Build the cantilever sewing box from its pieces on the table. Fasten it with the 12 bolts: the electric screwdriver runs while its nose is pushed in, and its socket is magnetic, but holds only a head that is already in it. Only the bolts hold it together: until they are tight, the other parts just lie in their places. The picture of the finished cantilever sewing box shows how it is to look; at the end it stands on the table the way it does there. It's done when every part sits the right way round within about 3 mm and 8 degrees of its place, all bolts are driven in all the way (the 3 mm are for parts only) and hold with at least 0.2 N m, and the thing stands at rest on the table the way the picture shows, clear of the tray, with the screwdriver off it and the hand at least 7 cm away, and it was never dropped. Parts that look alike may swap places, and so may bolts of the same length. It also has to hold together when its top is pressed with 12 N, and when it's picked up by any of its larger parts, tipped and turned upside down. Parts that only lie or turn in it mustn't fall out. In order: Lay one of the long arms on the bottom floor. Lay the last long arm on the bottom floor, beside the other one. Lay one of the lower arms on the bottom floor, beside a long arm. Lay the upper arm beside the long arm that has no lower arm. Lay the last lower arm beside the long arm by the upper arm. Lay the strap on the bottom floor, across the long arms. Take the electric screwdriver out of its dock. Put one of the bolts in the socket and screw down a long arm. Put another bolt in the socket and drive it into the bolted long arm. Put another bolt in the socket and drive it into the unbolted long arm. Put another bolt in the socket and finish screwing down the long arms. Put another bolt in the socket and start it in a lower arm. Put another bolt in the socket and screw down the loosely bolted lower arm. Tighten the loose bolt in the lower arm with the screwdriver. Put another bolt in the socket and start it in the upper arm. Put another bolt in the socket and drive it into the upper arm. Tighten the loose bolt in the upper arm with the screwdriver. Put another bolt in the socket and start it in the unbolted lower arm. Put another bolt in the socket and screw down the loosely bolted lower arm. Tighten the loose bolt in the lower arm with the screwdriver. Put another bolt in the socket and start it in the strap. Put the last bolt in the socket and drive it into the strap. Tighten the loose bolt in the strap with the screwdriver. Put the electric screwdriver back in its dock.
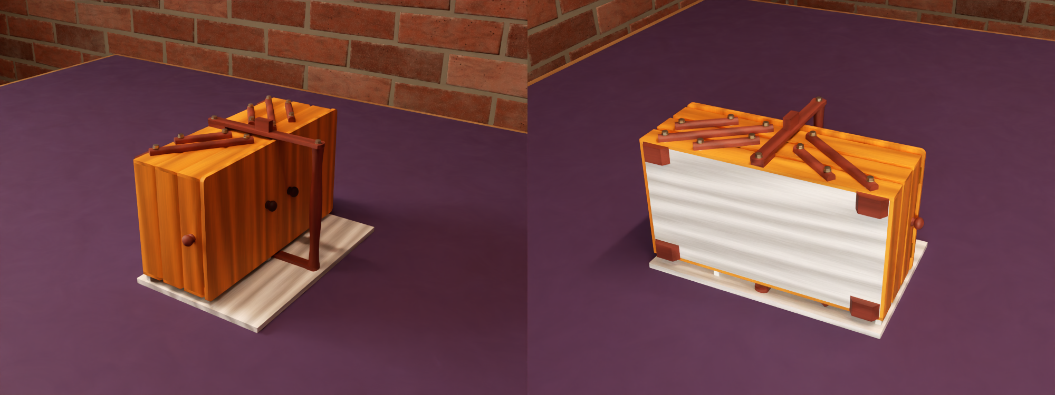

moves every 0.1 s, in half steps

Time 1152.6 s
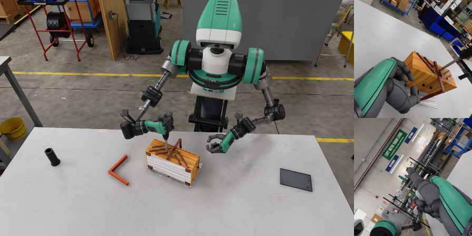C543 R497667440577478560559488420000t567595579i521533569m505530560r489528555l473535567e466701510 L535720440410536525520483596004t518467606i518439608m506457574r490460566l478461560e642730506

hold
R501502502
hold
hold
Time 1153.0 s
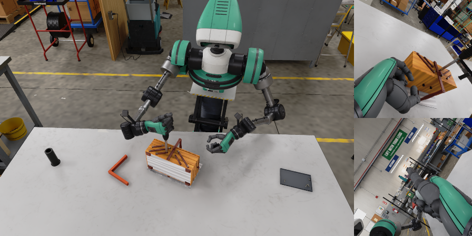C543 R497668440577478560559488420000t567595579i521533569m505530560r489528555l473535567e466701510 L535720440410536525520483596004t518467606i518439608m506457574r490460566l478461560e642730506

hold
hold
hold
hold
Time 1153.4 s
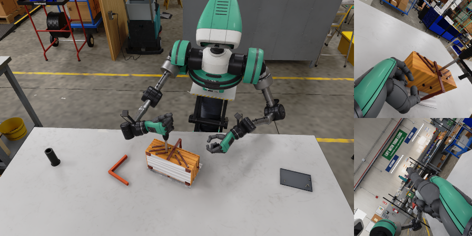C543 R497668440577478560559488420000t567595579i521533569m505530560r489528555l473535567e466701510 L535720440410536525520483596004t518467606i518439608m506457574r490460566l478461560e642730506

hold
hold
hold
hold
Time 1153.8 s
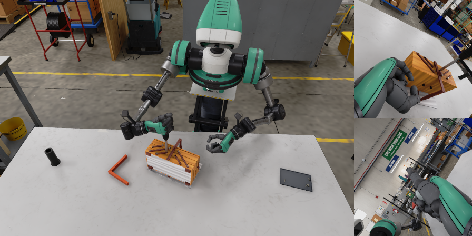C543 R497668440577478560559488420000t567595579i521533569m505530560r489528555l473535567e466701510 L535720440410536525520483596004t518467606i518439608m506457574r490460566l478461560e642730506

hold
hold
hold
hold
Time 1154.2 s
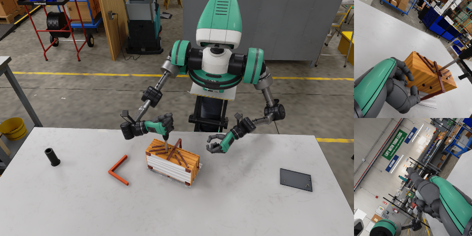C543 R497668440577478560559488420000t567595579i521533569m505530560r489528555l473535567e466701510 L535720440410536525520483596004t518467606i518439608m506457574r490460566l478461560e642730506

hold
hold
hold
hold
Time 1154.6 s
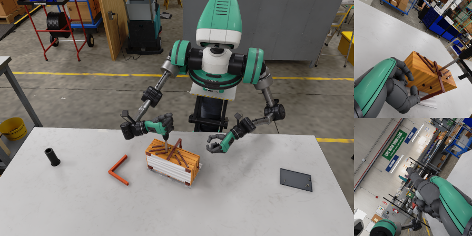C543 R497668440577478560559488420000t567595579i521533569m505530560r489528555l473535567e466701510 L535720440410536525520483596004t518467606i518439608m506457574r490460566l478461560e642730506

hold
hold
hold
hold
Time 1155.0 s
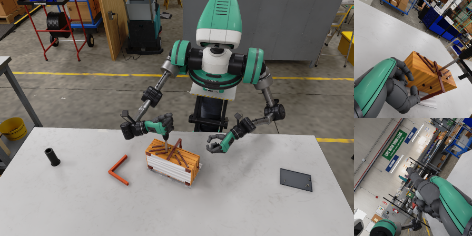C543 R497668440577478560559488420000t567595579i521533569m505530560r489528555l473535567e466701510 L535720440410536525520483596004t518467606i518439608m506457574r490460566l478461560e642730506

hold
hold
hold
hold
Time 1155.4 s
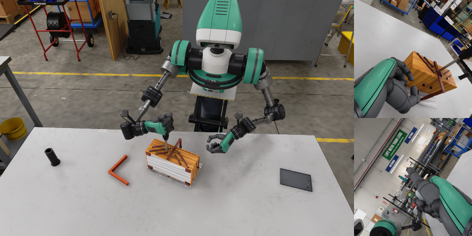C543 R497668440577478560559488420000t567595579i521533569m505530560r489528555l473535567e466701510 L535720440410536525520483596004t518467606i518439608m506457574r490460566l478461560e642730506

hold
hold
hold
hold
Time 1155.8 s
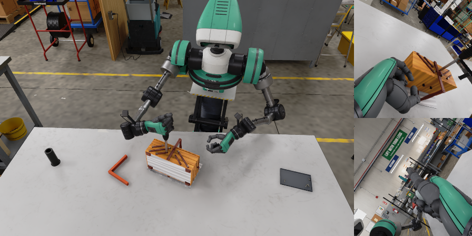C543 R497668440577478560559488420000t567595579i521533569m505530560r489528555l473535567e466701510 L535720440410536525520483596004t518467606i518439608m506457574r490460566l478461560e642730506

hold
hold
hold
hold
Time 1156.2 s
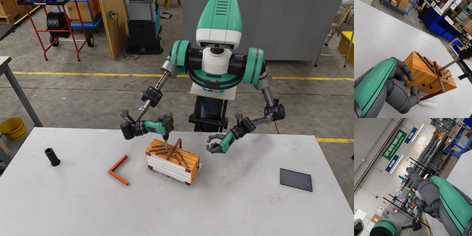C543 R497668440577478560559488420000t567595579i521533569m505530560r489528555l473535567e466701510 L535720440410536525520483596004t518467606i518439608m506457574r490460566l478461560e642730506

hold
hold
hold
hold
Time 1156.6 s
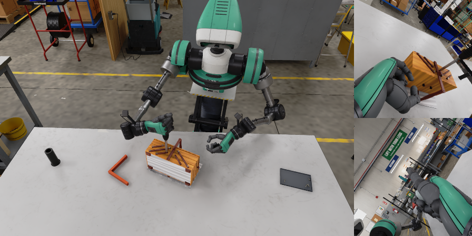C543 R497668440577478560559488420000t567595579i521533569m505530560r489528555l473535567e466701510 L535720440410536525520483596004t518467606i518439608m506457574r490460566l478461560e642730506

hold
hold
hold
hold
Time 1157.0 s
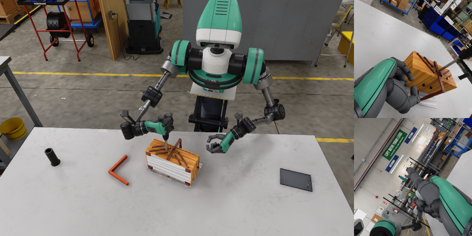C543 R497668440577478560559488420000t567595579i521533569m505530560r489528555l473535567e466701510 L535720440410536525520483596004t518467606i518439608m506457574r490460566l478461560e642730506

hold
hold
hold
hold
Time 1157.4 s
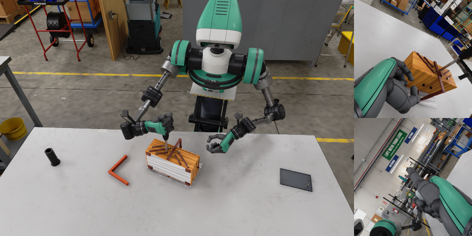C543 R497668440577478560559488420000t567595579i521533569m505530560r489528555l473535567e466701510 L535720440410536525520483596004t518467606i518439608m506457574r490460566l478461560e642730506

hold
hold
hold
R501500502
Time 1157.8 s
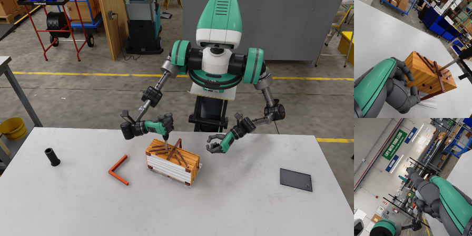C543 R497668440577478560559488420000t567595579i521533569m505530560r489528555l473535567e466701510 L535720440410536525520483596004t518467606i518439608m506457574r490460566l478461560e642730506

R501504502
R501508502
R501510502
R500510500
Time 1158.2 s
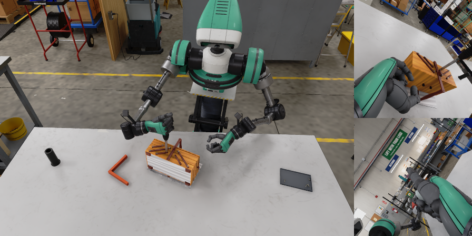C543 R497668441577479561559487421000t567595579i521533569m505530560r489528555l473535567e466701510 L535720440410536525520483597004t518467606i518439608m506457574r490460566l478461560e642730506

R502508499
R502508499
hold
R499508498
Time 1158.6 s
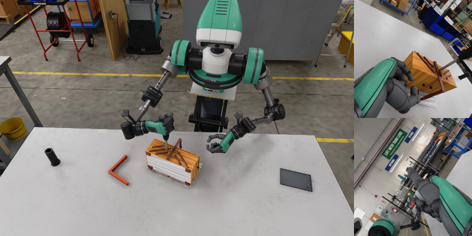C543 R498669441577479561559487421000t567595579i521533569m505530560r489528555l473535567e466701511 L535720440410536525520483596004t518467606i518439608m506457574r490460566l478461560e642730506

hold
hold
hold
hold
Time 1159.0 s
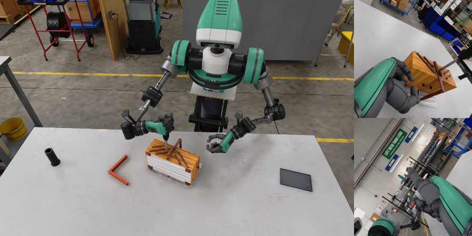C543 R498669441577479561559487421000t567595579i521533569m505530560r489528555l473535567e466701510 L535720440410536525520483596004t518467606i518439608m506457574r490460566l478461560e642730506

R499508498
hold
hold
hold
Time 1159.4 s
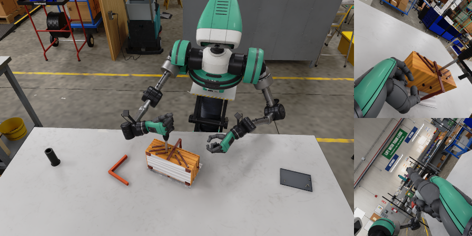C543 R497669441577479561559487421000t567595579i521533569m505530560r489528555l473535567e466701511 L535720440410536525520483597004t518467606i518439608m506457574r490460566l478461560e642730506

hold
hold
R499508498
hold
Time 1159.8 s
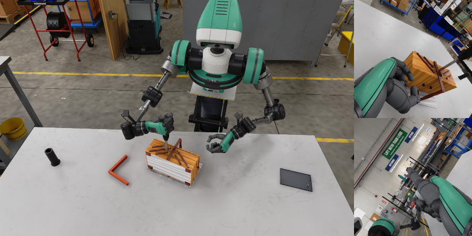C543 R497669441577479561559487421000t567595579i521533569m505530560r489528555l473535567e466701511 L535720440410536525520483597004t518467606i518439608m506457574r490460566l478461560e642730506

hold
R501508497
hold
hold
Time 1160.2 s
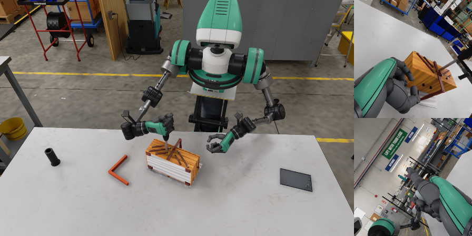C543 R498669441577479561559487421000t567595579i521533569m505530560r489528555l473535567e466702510 L535720440410536525520483597004t518467606i518439608m506457574r490460566l478461560e642730506

R499508498
hold
hold
hold
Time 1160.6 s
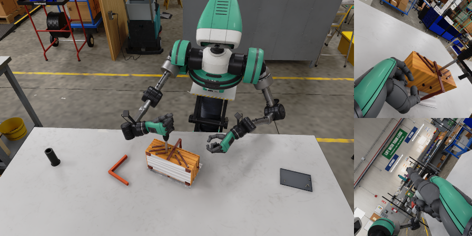C543 R498669441577479561559487421000t567595579i521533569m505530560r489528555l473535567e466702511 L535720440410536525520483597004t518467606i518439608m506457574r490460566l478461560e642730506

hold
R499508498
Rr499502496
hold
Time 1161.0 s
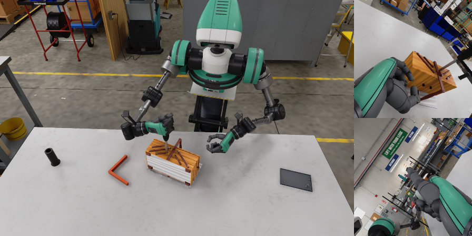C543 R497670441577479561560487421000t568595579i521533569m505530560r489528555l473535567e466701510 L535720440410536525520483597004t518467606i518439608m506457574r490460566l478461560e642730506

R499508498
hold
hold
hold
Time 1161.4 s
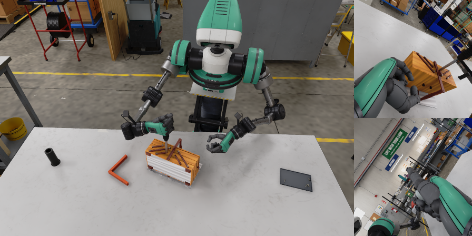C543 R497670441577480561559487421000t568595579i521533569m505530560r489528555l473535567e466702510 L535720440410536525520483597004t518467606i518439608m506457574r490460566l478461560e642730506

hold
hold
hold
hold
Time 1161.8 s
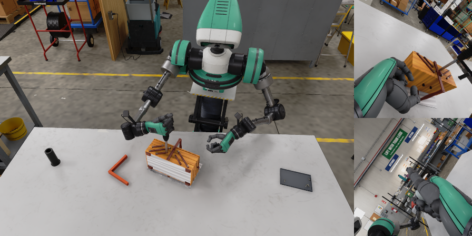C543 R497670441577480561559487421000t568595579i521533569m505530560r489528555l473535567e466702511 L535720440410536525520483597004t518467606i518439608m506457574r490460566l478461560e642730506

hold
hold
hold
hold
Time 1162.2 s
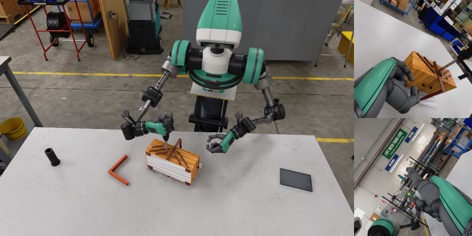C543 R497670441577480561559487421000t568595579i521533569m505530560r489528555l473535567e466702511 L535720440410536525520483597004t518467606i518439608m506457574r490460566l478461560e642730506

hold
hold
hold
hold
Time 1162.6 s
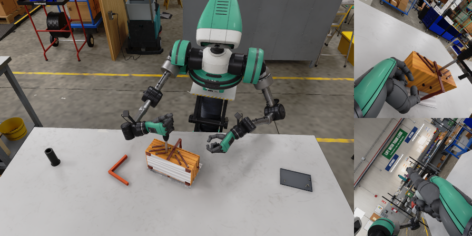C543 R497670441577479561559487421000t568595579i521533569m505530560r489528555l473535567e466702511 L535720440410536525520483597004t518467606i518439608m506457574r490460566l478461560e642730506

hold
hold
hold
hold
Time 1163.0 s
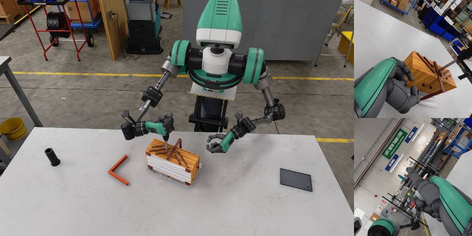C543 R497670441577479561559487421000t568595579i521533569m505530560r489528555l473535567e466702511 L535720440410536525520483597004t518467606i518439608m506457574r490460566l478461560e642730506

hold
hold
hold
hold
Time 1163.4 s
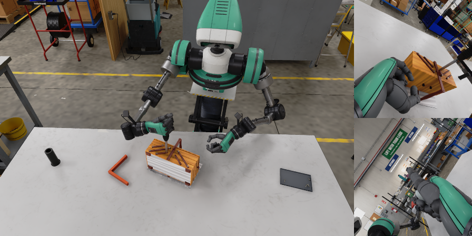C543 R497670441577479561559487421000t568595579i521533569m505530560r489528555l473535567e466702511 L535720440410536525520483597004t518467606i518439608m506457574r490460566l478461560e642730506

hold
hold
hold
hold
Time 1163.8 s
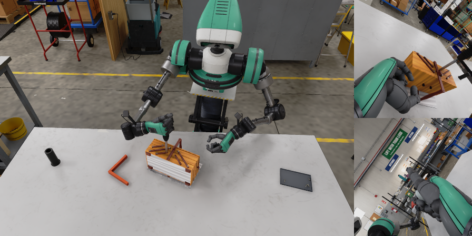C543 R497670441577479561559487421000t568595579i521533569m505530560r489528555l473535567e466702511 L535720440410536525520483597004t518467606i518439608m506457574r490460566l478461560e642730506

hold
hold
hold
hold
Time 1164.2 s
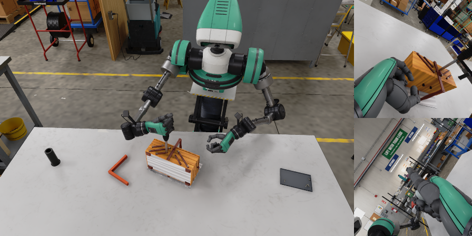C543 R497670441577479561559487421000t568595579i521533569m505530560r489528555l473535567e466702511 L535720440410536525520483597004t518467606i518439608m506457574r490460566l478461560e642730506

hold
hold
hold
hold
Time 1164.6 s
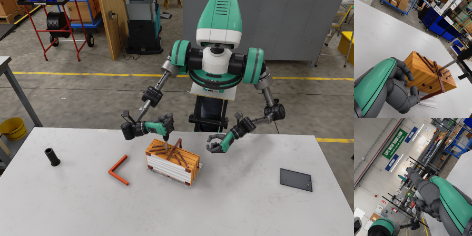C543 R497670441577479561559487421000t568595579i521533569m505530560r489528555l473535567e466702511 L535720440410536525520483597004t518467606i518439608m506457574r490460566l478461560e642730506

hold
hold
hold
hold
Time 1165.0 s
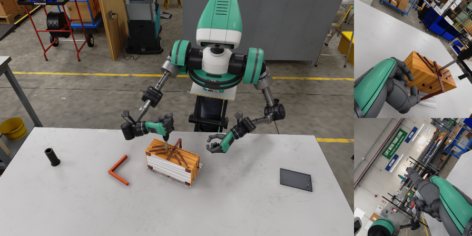C543 R497670441577480561559487421000t568595579i521533569m505530560r489528555l473535567e466702510 L535720440410536525520483597004t518467606i518439608m506457574r490460566l478461560e642730506

hold
hold
hold
hold
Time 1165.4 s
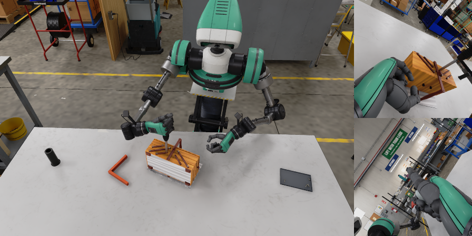C543 R497670441577480561559487421000t568595579i521533569m505530560r489528555l473535567e466702510 L535720440410536525520483597004t518467606i518439608m506457574r490460566l478461560e642730506

hold
hold
hold
hold
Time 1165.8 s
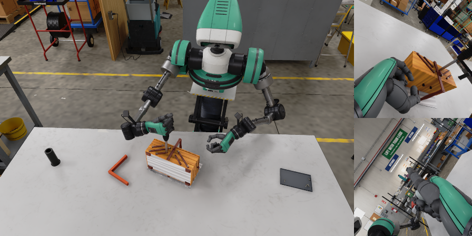C543 R497670441577480561559487421000t568595579i521533569m505530560r489528555l473535567e466702510 L535720440410536525520483597004t518467606i518439608m506457574r490460566l478461560e642730506

hold
hold
hold
hold
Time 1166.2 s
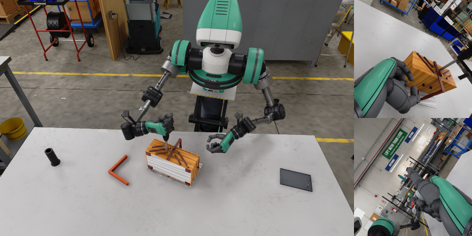C543 R497670441577480561559487421000t568595579i521533569m505530560r489528555l473535567e466702510 L535720440410536525520483597004t518467606i518439608m506457574r490460566l478461560e642730506

hold
hold
hold
hold
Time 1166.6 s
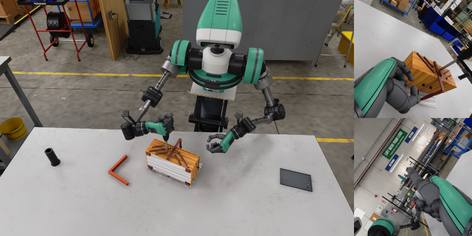C543 R497670441577480561559487421000t568595579i521533569m505530560r489528555l473535567e466702510 L535720440410536525520483597004t518467606i518439608m506457574r490460566l478461560e642730506

hold
hold
hold
hold
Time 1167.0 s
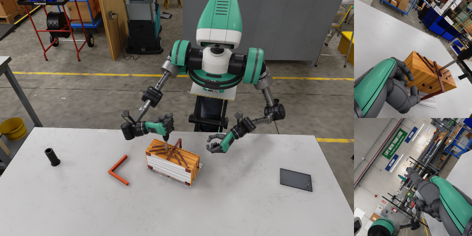C543 R497670441577480561559487421000t568595579i521533569m505530560r489528555l473535567e466702510 L535720440410536525520483597004t518467606i518439608m506457574r490460566l478461560e642730506

hold
hold
hold
hold
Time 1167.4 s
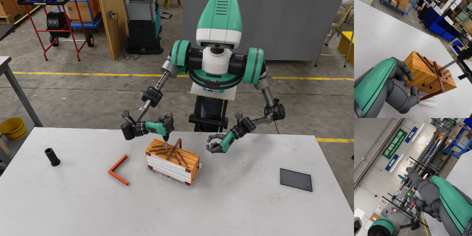C543 R497670441577480561559487421000t568595579i521533569m505530560r489528555l473535567e466702510 L535720440410536525520483597004t518467606i518439608m506457574r490460566l478461560e642730506

hold
hold
hold
hold
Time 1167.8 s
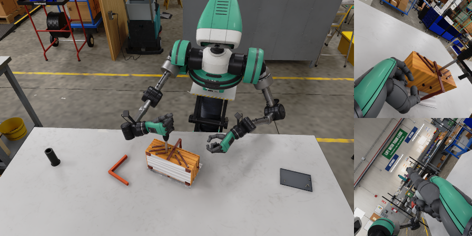C543 R497670441577480561559487421000t568595579i521533569m505530560r489528555l473535567e466702510 L535720440410536525520483597004t518467606i518439608m506457574r490460566l478461560e642730506

hold
hold
hold
hold
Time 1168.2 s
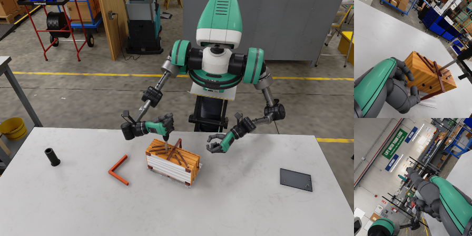C543 R497670441577479561559487421000t568595579i521533569m505530560r489528555l473535567e466702510 L535720440410536525520483597004t518467606i518439608m506457574r490460566l478461560e642730506

hold
hold
hold
hold
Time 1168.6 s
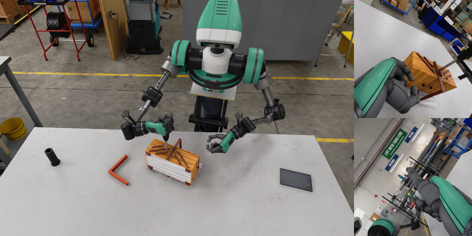C543 R497670441577480561559487421000t568595579i521533569m505530560r489528555l473535567e466702510 L535720440410536525520483597004t518467606i518439608m506457574r490460566l478461560e642730506

hold
hold
hold
hold
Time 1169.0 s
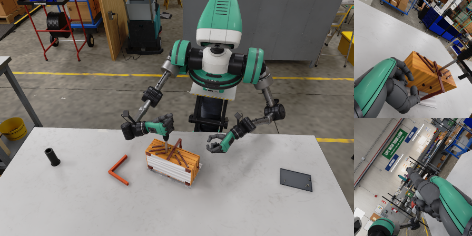C543 R497670441577480561559487421000t568595579i521533569m505530560r489528555l473535567e466702510 L535720440410536525520483597004t518467606i518439608m506457574r490460566l478461560e642730506

hold
hold
hold
hold
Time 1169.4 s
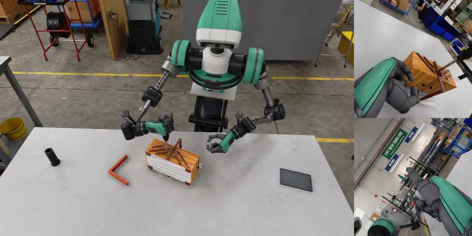C543 R497670441577479561559487421000t568595579i521533569m505530560r489528555l473535567e466702510 L535720440410536525520483597004t518467606i518439608m506457574r490460566l478461560e642730506

hold
hold
hold
hold
